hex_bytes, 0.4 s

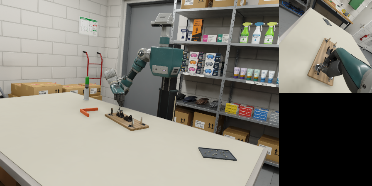R -98 340 1407, 10 100 -1, 56 -6 -82, 0, tips 16 37 124, 16 55 126, 7 45 65, -10 42 58, -22 41 52. Base. Camera 420, 2 18 98, 100 -9 0

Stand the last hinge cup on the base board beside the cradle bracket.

8297FC8317F97C67FBFF1800800800800800800800800800800800800800800800800800800
